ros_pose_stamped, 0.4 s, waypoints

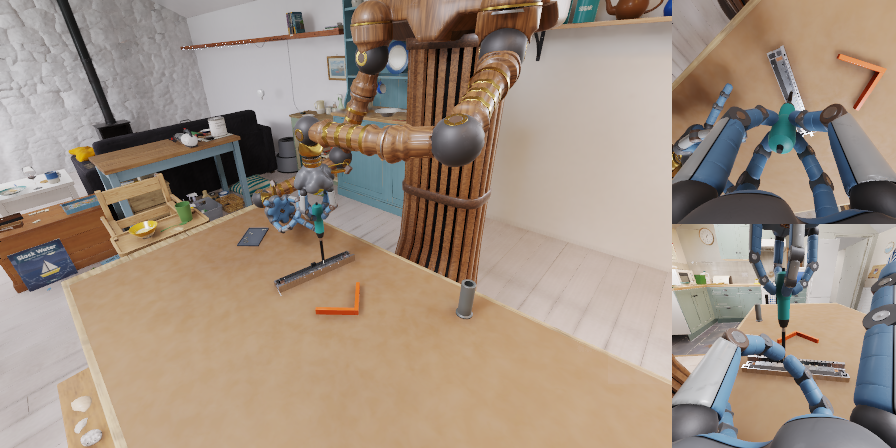R 534 -245 159, 9 100 0, 70 -6 -71, 4, tips 0 -12 163, 143 0 160, 1 12 163, -146 0 157. L 546 -101 239, -8 -9 -99, -19 98 -7, 28, tips 0 23 177, 23 -1 179, 0 -25 179, -25 -1 176. Base. Camera 1161 658 737, -59 -65 -49, -71 70 -7
right_pose: {position: {x: 0.5343, y: -0.2449, z: 0.1594}, orientation: {x: -0.664, y: -0.238, z: -0.300, w: 0.642}}
right_gripper: {position: 0.0045}
right_thumb: {thumb_x: 0.0000, thumb_y: -0.0120, thumb_z: 0.1633}
right_index: {index_x: 0.1433, index_y: 0.0004, index_z: 0.1601}
right_middle: {middle_x: 0.0005, middle_y: 0.0120, middle_z: 0.1634}
right_ring: {ring_x: -0.1464, ring_y: -0.0001, ring_z: 0.1571}
left_pose: {position: {x: 0.5461, y: -0.1005, z: 0.2390}, orientation: {x: 0.095, y: -0.994, z: 0.042, w: 0.045}}
left_gripper: {position: 0.0284}
left_thumb: {thumb_x: 0.0000, thumb_y: 0.0229, thumb_z: 0.1772}
left_index: {index_x: 0.0232, index_y: -0.0013, index_z: 0.1786}
left_middle: {middle_x: -0.0002, middle_y: -0.0250, middle_z: 0.1791}
left_ring: {ring_x: -0.0251, ring_y: -0.0005, ring_z: 0.1763}
base: {forward: 0.0000, left: 0.0000, turn_left: 0.000}

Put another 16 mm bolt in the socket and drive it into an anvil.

right_pose: {position: {x: 0.5342, y: -0.2447, z: 0.1595}, orientation: {x: -0.664, y: -0.238, z: -0.300, w: 0.642}}
right_thumb: {thumb_x: 0.0000, thumb_y: -0.0123, thumb_z: 0.1634}
right_index: {index_x: 0.1470, index_y: 0.0003, index_z: 0.1564}
right_middle: {middle_x: 0.0005, middle_y: 0.0115, middle_z: 0.1633}
right_ring: {ring_x: -0.1459, ring_y: -0.0001, ring_z: 0.1579}
left_pose: {position: {x: 0.5466, y: -0.1001, z: 0.2321}, orientation: {x: 0.095, y: -0.994, z: 0.042, w: 0.045}}
left_gripper: {position: 0.0133}
left_thumb: {thumb_x: 0.0040, thumb_y: -0.0042, thumb_z: 0.1601}
left_index: {index_x: -0.0192, index_y: -0.0019, index_z: 0.1482}
left_middle: {middle_x: -0.0011, middle_y: 0.0189, middle_z: 0.1471}
left_ring: {ring_x: 0.0159, ring_y: -0.0017, ring_z: 0.1452}
base: {forward: -0.0004, left: 0.0003, turn_left: 0.000}
